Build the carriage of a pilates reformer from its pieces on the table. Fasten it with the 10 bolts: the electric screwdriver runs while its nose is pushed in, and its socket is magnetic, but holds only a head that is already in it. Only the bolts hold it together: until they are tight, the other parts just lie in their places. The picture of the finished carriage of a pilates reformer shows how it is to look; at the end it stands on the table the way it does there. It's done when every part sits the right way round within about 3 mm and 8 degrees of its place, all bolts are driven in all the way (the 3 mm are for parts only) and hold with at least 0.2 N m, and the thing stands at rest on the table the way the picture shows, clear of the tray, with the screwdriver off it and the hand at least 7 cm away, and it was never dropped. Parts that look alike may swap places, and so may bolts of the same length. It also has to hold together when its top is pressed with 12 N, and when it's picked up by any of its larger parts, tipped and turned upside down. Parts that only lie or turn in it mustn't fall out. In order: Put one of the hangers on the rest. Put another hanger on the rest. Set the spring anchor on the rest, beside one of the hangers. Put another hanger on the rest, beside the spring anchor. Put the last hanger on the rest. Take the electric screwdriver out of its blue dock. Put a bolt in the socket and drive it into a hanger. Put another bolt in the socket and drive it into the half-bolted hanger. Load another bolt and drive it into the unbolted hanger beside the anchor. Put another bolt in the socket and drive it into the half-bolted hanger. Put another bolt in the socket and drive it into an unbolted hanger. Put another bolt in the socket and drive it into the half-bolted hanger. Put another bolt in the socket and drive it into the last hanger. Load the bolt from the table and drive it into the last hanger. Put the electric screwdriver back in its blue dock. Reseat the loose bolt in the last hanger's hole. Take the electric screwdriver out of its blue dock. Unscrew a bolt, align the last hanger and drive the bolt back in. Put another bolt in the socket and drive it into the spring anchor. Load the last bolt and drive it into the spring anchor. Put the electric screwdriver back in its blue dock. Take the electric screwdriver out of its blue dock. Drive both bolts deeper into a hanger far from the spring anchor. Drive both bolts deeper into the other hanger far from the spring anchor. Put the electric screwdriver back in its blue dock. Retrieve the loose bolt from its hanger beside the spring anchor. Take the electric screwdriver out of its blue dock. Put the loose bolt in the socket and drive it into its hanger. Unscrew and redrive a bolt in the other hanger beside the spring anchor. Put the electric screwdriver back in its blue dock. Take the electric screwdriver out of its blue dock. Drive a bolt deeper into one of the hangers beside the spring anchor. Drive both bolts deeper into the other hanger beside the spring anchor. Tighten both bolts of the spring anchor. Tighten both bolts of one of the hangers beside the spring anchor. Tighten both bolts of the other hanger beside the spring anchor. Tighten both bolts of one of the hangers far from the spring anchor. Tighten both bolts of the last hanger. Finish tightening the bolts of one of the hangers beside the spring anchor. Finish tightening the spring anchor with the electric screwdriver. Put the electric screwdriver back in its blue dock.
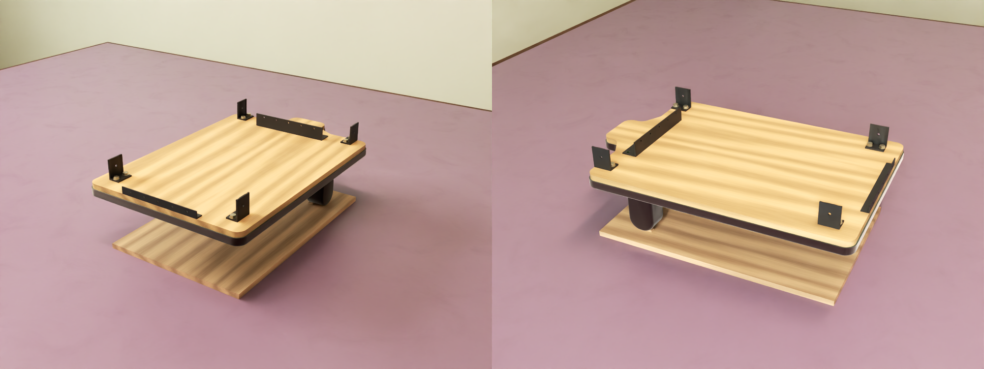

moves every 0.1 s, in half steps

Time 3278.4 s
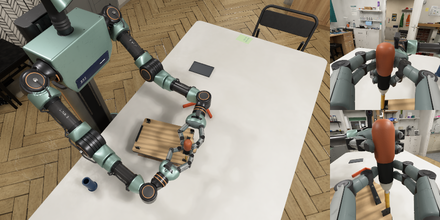C556 R513722346566501575575501434022t500481644i512520646m488521646e412706350 L515710348465502406406500535028t500523645i512478645m488478645e472705451

R496508501 L500510503
L500508503
Rt500530485i500472488 Li500524491m500523492
Rt500529485m500472487
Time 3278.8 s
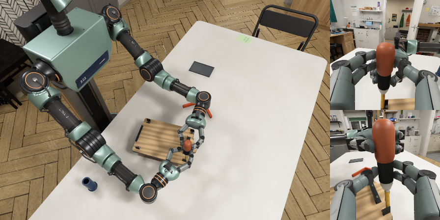C556 R513723346566501575575500434022t500481644i512521646m488521646e413705349 L515711348465502406406500535028t500523645i512478645m488478645e473705451

L500504503
R497502502500500500500
hold
hold
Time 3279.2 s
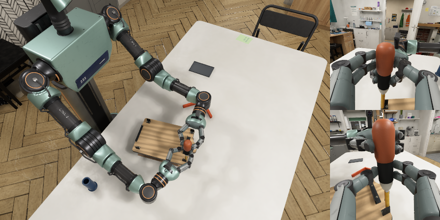C556 R513723346566500575575500434022t500481644i512520646m488520646e413706349 L515711348465502406406500535028t500523645i512478645m488478645e473705451

R497498502 L500500503
R497494502 L500496503
R497492502 L497494502
R496492501 L497494502
